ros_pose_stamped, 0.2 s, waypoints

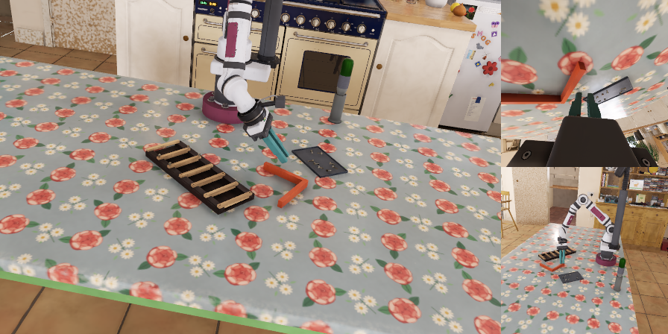R 321 204 51, -16 62 -77, -96 7 26, 10. Camera 1395 191 644, -86 -6 -51, -13 98 12
pose: {position: {x: 0.3209, y: 0.2043, z: 0.0508}, orientation: {x: -0.607, y: 0.718, z: 0.307, w: 0.147}}
gripper: {position: 0.0101}

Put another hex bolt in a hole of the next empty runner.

pose: {position: {x: 0.3049, y: 0.2388, z: 0.0459}, orientation: {x: -0.601, y: 0.703, z: 0.319, w: 0.205}}
